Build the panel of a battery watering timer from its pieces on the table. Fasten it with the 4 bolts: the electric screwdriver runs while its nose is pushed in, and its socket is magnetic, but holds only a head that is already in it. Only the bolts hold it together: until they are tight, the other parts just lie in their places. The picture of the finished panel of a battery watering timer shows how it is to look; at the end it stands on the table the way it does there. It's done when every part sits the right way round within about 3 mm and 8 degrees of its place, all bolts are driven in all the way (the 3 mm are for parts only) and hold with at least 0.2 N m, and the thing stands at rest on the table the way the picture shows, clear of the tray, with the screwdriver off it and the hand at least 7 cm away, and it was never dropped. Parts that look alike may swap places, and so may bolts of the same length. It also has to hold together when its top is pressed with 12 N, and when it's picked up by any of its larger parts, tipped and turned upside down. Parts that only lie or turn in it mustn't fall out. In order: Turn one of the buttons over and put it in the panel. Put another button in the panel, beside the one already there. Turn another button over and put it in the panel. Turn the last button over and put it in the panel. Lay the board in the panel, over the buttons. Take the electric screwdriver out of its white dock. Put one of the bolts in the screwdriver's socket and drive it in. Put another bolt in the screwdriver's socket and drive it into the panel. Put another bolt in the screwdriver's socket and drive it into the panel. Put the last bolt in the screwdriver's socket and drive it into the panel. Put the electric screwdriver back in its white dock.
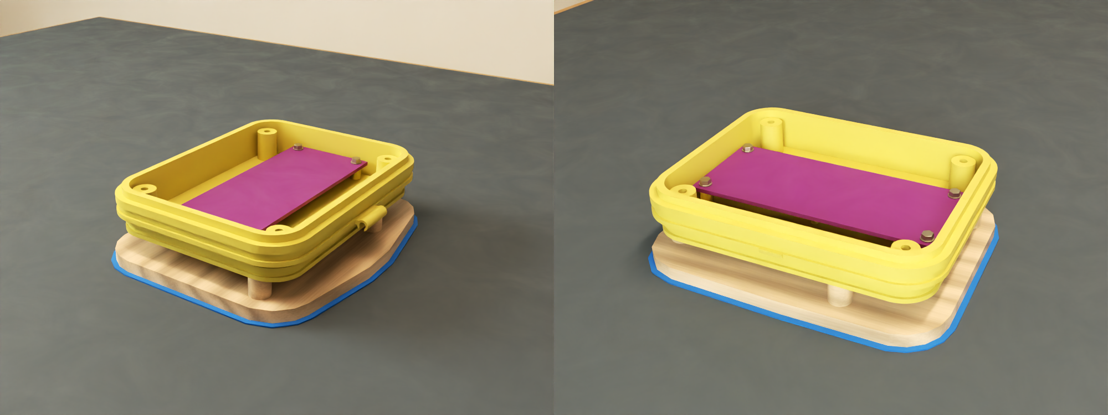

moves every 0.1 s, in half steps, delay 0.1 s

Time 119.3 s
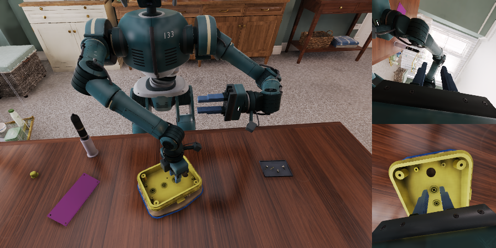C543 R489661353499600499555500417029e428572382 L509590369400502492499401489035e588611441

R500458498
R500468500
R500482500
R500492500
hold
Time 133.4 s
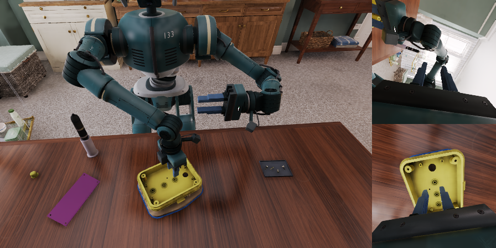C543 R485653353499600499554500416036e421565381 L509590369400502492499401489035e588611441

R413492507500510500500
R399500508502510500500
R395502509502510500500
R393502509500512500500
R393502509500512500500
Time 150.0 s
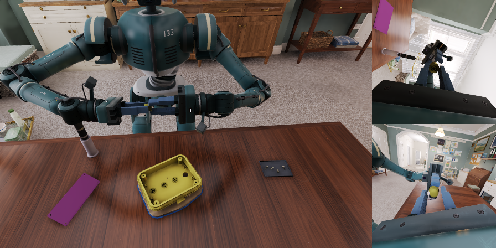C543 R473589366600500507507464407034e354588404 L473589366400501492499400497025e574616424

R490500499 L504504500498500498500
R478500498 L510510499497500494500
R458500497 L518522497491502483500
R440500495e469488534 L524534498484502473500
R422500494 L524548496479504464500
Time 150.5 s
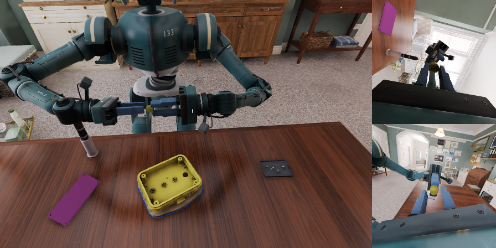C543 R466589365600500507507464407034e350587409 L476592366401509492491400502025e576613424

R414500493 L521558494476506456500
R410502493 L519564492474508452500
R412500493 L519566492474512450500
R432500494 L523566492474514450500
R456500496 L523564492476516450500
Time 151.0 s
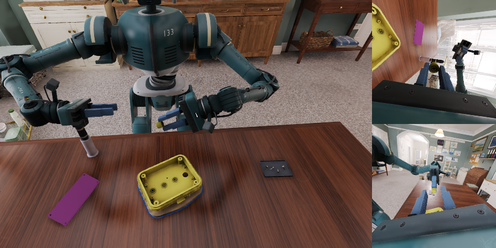C543 R444589364600500507507464407034e342585420 L482608364412546493453415526025e578605420

R480500498 L523562492478518450500e494468471
Re498494500 L523562492478522450500
L525562492480524450500
L527560494484526451500
L525558492486526451500
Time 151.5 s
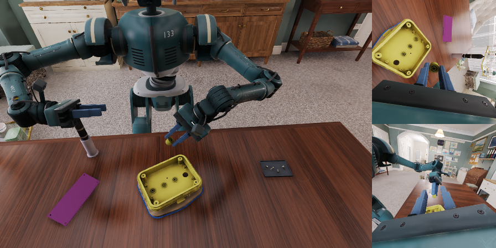C543 R440589363600500507507464407034e341584421 L488624362439579495430450551025e575598413

L525560492488528451500
L525560492490530451500
R500500500 L527558492492530453500
L527556494496530455500e464484471
L523556494497528460500
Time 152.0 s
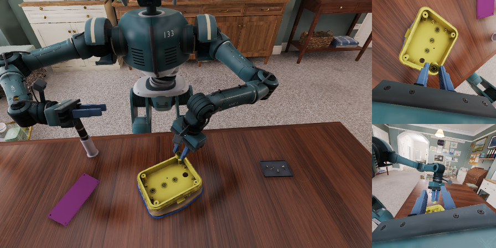C543 R440589363600500507507464407034e341583421 L494639360478598498433487573025e566595404

L518556495499522468500
L514558497500516476500
L510554499501510486500
L502548500500504494500
L500534500
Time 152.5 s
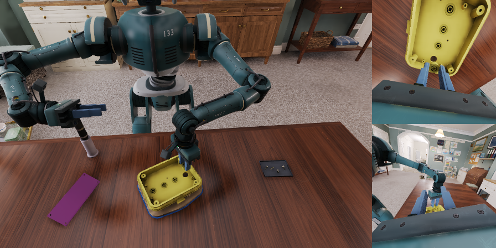C543 R440589363600500507507464407034e341583421 L498654359501600500444501583025e560597402

L498522500
hold
hold
hold
hold
hold
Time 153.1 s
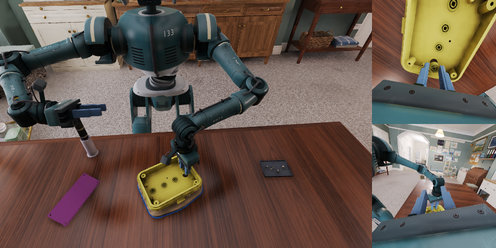C543 R440589363600500507507464407034e341583421 L498658359501600499444501583025e560599402

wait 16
L500502500
L502504500
L502506500
L500508500
L500508500
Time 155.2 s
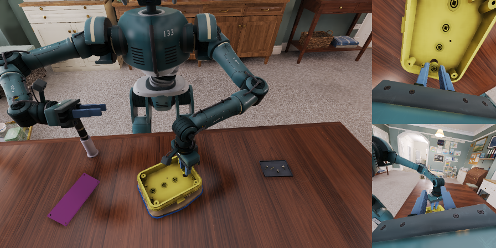C543 R440589363600500507507464407034e341583421 L498659359501600499444501583025e560599402

L500510500
L500510500
L500512500
L500512500
L500512500
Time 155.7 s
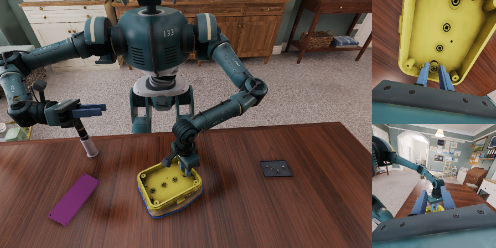C543 R440589363600500507507464407034e341583421 L498662359501600499444501583025e559600402

L500510500
L502510500
L502512500
L500512500
L500510500
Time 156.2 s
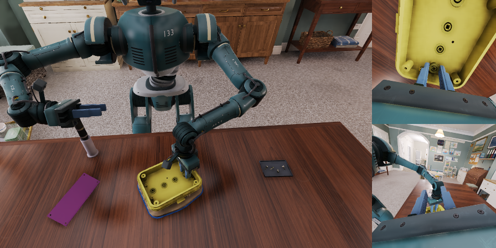C543 R440589363600500507507464407034e341583421 L498665359501600499444501583025e559602403

L500508500
L500506500
hold
hold
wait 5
L500502500500500500514
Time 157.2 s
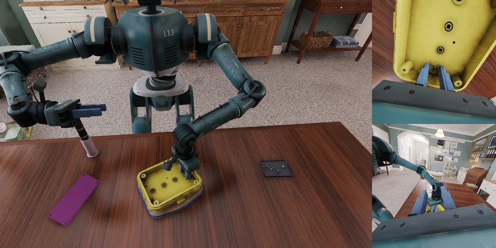C543 R440589363600500507507464407034e341583421 L498666359501600499444501583025e559602403

L500502500500500500504
L500502502
hold
hold
L500496500
L500488500
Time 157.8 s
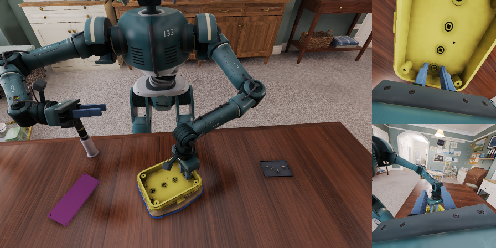C543 R440589363600500507507464407034e341583421 L498666359501600499444501583028e559602403

L500472500
L502460500
L502454500e507474493
L498456500
L498464500
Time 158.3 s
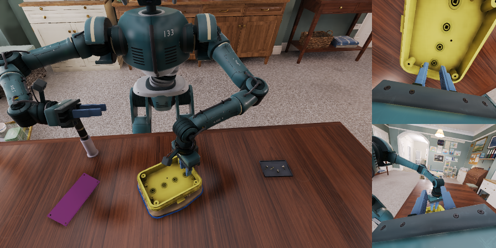C543 R440589363600500508507464407034e341583421 L498657359501600499444501583029e560597402

L500476500
L500488500
hold
hold
hold
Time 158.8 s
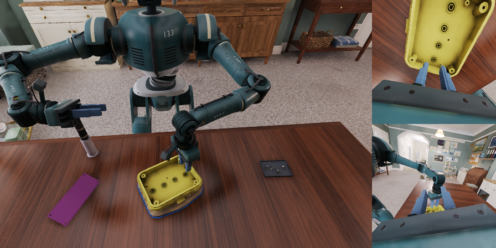C543 R440589363600500507507464407034e341583421 L498653359501600499444501583029e561596401

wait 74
R500500500500500500512
R498504498504500502500
R494510496509500507500
R489520491519500516500
R483530487530502525500
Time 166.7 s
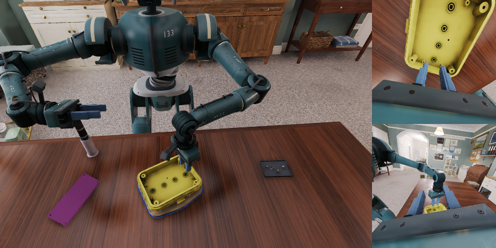C543 R439591363600505508509471405046e341583421 L498653359501600499444501583029e561596401

R479540484538504531500
R477544482543508534500
R476546480545512536500
R474546480545514536500
R473544482543516536500
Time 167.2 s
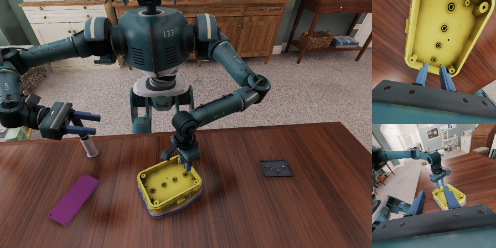C543 R432603358595531507504512401046e342579419 L498653359501600499444501583029e561596401

R473544482543518538500
R473544482541520537500
R471546482539524535500
R471546482537528535500
R471544482537530535500
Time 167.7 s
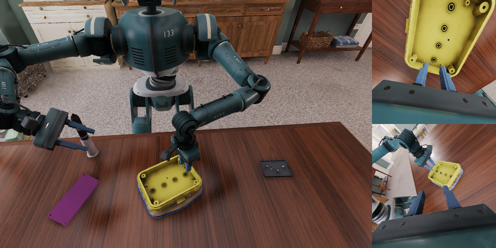C543 R425615353581558506475544414046e344575416 L498653359501600499444501583029e561596401

R472542480535532535500
R470542479533532535500e514476481
R469542481531534535500
R469542481529538535500
R469544481527540536500
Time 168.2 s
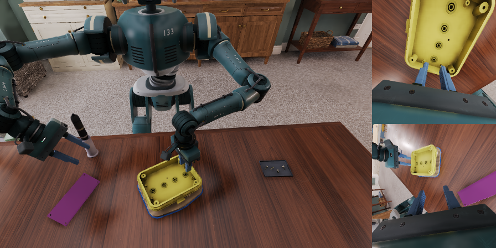C543 R416627349561579505437552442046e347570411 L498653359501600499444501583029e560596402

R469542481523540536500
R469540481521542534500
R470540479519544534500
R468542479517546534500
R470542479513546533500e528480474
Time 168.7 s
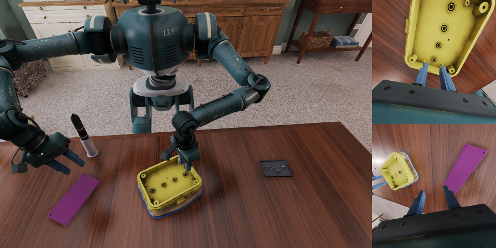C543 R408637344535594503408535482046e352566405 L498653359501600499444501583029e560596402

R468540479509548533500
R467538481507548535500
R469538483506546531500e526500474
R473540484504540528500e524512476
R477544488502532522500
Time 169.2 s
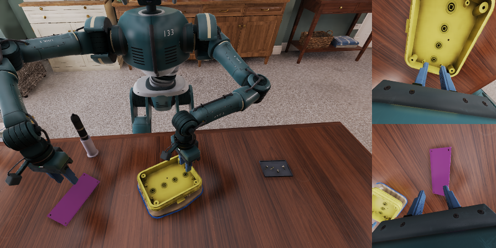C543 R400648339508600500403508524046e360565398 L498653359501600499444501583029e561595401

R485544493501524516500
R490534495499514508500
R496524500500506504500
R500512500
R502506500
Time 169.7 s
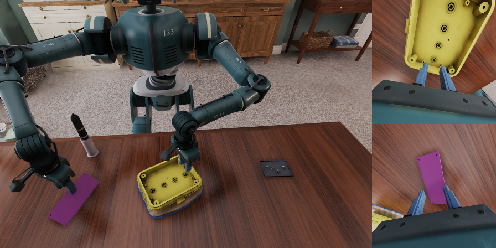C543 R398656338500600500406500535046e363567395 L498653359501600499444501583029e560596402

hold
R500500500
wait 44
R500504498
R498510496
R498522494
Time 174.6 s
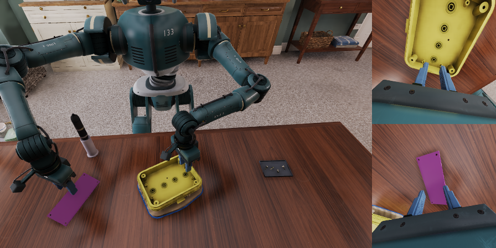C543 R398656338500600500406500535046e363568395 L498653359501600499444501583029e560596402

R497536492500498500500
R495544490
R495544490
R495538494
R494528498
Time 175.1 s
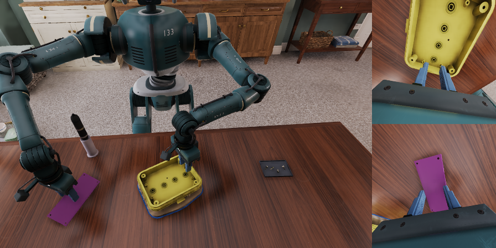C543 R397666336500600500406500534046e366574393 L498653359501600499444501583029e560596402

R496520500
R496516502
R496510502
R498502500
R500498500
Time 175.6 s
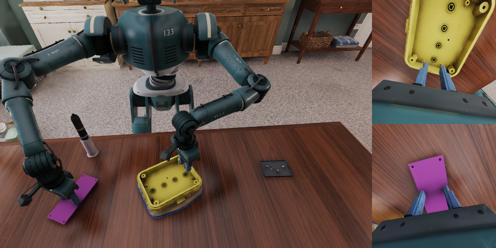C543 R395670336500600500406500534046e366576392 L498653359501600499444501583029e560596402

R500496500
R500496500498500500540
R500498500500500500540
R500500500500500500540
R500500500500500500533
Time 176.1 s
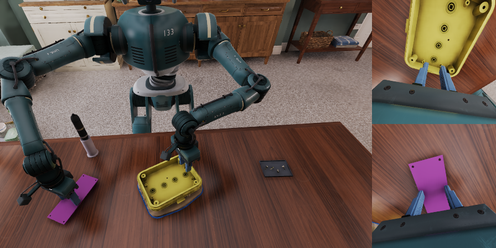C543 R395670336500600500406500534060e366576393 L498653359501600499444501583029e560596402

hold
hold
hold
hold
R500502500
R500506500
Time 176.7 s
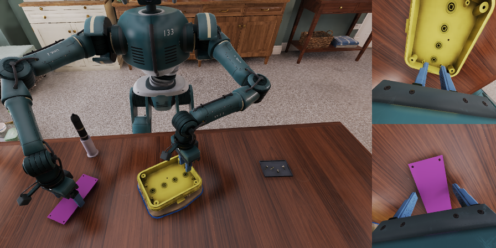C543 R395670336500600500406500534088e366576393 L498653359501600499444501583029e560596402

R500512500
R500514498
R502510500
R500504500
R500502500
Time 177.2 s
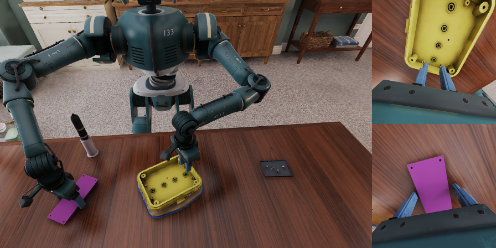C543 R396672336500600500406500534088e367577392 L498653359501600499444501583029e560596402

R500500500500500500472
R500500500
hold
hold
hold
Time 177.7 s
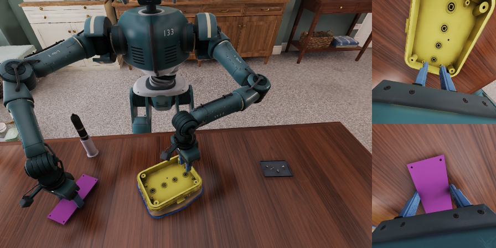C543 R395672336500600500406500534072e367577392 L498653359501600499444501583029e560596402

hold
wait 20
R500494500 L500494500500498502500
R500486500 L498486502500498504540
R504468502500498498500 L494472503499494512540
R508452503500498496500 L490460503498488522540
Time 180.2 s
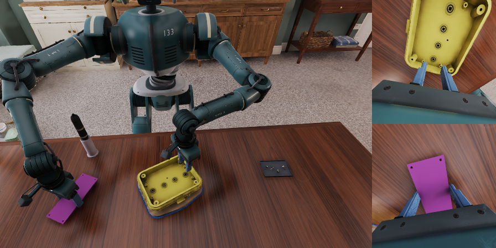C543 R396669336501600500406501534072e366576393 L497650359497600499442499582044e562595402

R522440506501496488500 L485450507499484532540
R535434513502492480500 L483442509501480540537
R555430521500486470500 L479438510502478546500
R572426526501482460500 L479438510506476551500
R582426529500480454500e470492526 L479436510508478551500
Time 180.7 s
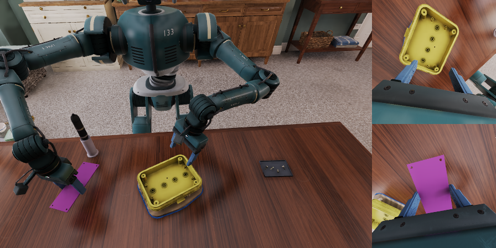C543 R407652340522598501405521525072e359571398 L493635362461592496433475570089e573596410

R584424531498480450500 L479436512508478551500e537514539
R584424531496480448500e474504526 L477436512510480551500
R584424533494480449500 L479440512514482551500
R586416529490482449500 L479430510514482551500
R586422533490484449500 L481436512516484549500
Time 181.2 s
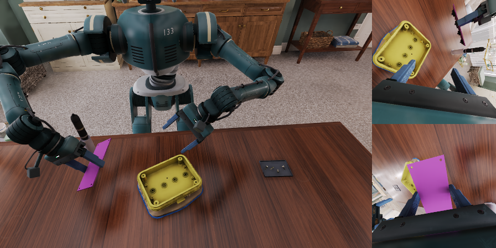C543 R429632348562579504421561507072e352572404 L488618365425566494442439553090e580600421

R582420531490484447500 L481432512516486549500
R582420531488486447500 L483432511518488552500
R582420531486488447500 L485432513520490552500
R582418531486490449500 L487432513520492552500
R580418529484490449500 L489436511518494548500
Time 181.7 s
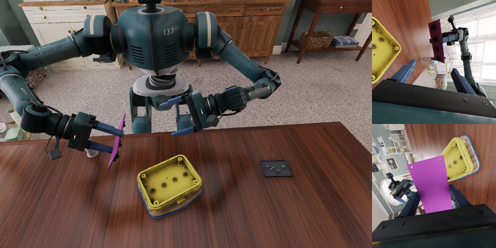C543 R451610356590543507458590490072e351579407 L484600368404527492472411536090e582608428

R578418528484492449500 L489442509516498543500
R572422528484496451500 L491456507513500533500e493528507
R564428525486498455500e517538489 L496472506508500523500
R547444520489498467500 L498486502503500510500
R529462512492498479500 L498494500502500504500
